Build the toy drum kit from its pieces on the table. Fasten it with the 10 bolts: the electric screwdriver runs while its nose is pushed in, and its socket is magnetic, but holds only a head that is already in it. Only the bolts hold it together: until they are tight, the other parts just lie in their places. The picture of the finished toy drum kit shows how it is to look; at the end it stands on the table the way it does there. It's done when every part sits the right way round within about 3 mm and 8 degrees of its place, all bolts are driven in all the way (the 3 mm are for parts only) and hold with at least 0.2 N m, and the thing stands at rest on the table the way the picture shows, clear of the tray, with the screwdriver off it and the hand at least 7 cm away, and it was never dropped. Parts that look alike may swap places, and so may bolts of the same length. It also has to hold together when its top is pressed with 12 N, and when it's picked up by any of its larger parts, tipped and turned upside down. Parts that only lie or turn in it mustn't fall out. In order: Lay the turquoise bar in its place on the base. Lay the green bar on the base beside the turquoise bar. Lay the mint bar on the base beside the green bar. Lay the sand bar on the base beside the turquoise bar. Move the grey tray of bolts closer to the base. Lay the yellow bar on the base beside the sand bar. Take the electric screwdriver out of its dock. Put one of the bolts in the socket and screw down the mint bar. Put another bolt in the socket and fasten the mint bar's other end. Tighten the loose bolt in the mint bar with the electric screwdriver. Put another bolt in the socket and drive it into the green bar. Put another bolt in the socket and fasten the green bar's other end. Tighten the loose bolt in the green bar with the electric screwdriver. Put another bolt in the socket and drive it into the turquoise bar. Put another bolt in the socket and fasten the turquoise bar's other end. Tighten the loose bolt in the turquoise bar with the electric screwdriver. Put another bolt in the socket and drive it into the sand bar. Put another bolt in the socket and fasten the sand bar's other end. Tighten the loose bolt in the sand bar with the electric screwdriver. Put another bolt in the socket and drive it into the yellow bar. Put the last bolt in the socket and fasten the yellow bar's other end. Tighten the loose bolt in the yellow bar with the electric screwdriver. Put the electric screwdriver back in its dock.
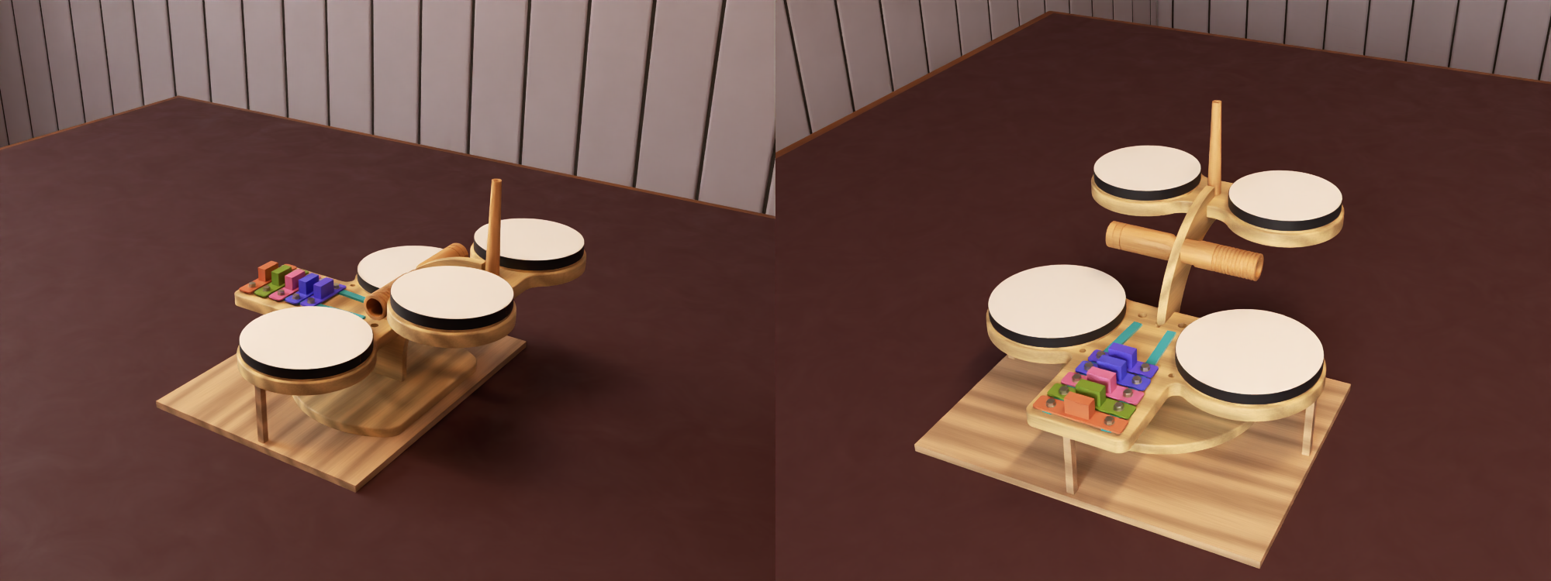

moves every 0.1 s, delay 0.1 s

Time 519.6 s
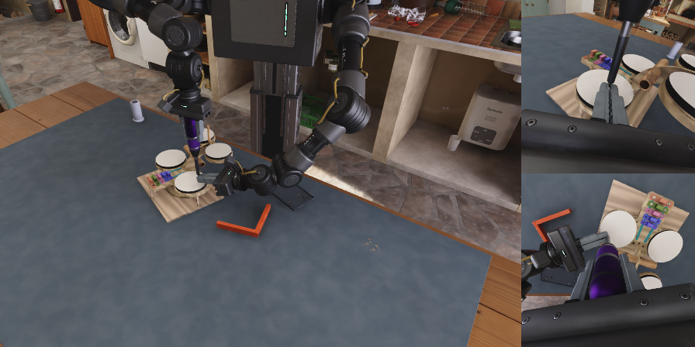C538 R452644473500600500406500533035e405548502 L451680473408523532533500594002e559617470

R499499500500474500500
R499500500500474500500
R499500500500474500500
R500500500499474500500
R500499500499474500500
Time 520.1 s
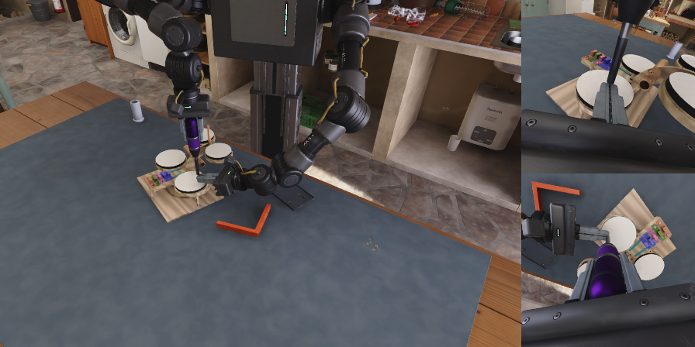C538 R451644473500600500401500483035e406545502 L451680473408523533533500594002e558617470

R501499500499474500500e504493500
R500499500500474500500
R500499500500477500500
R500499500499485500500
hold
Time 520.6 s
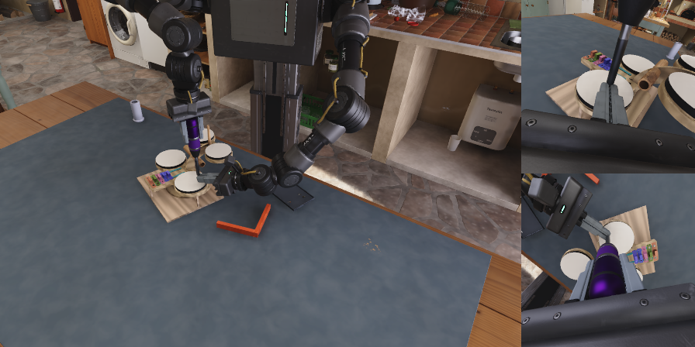C538 R451644473500600500417500444035e407543502 L451680473408523532533500594002e558617470

hold
hold
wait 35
L500500501500500500514
L500500501500500500508
hold
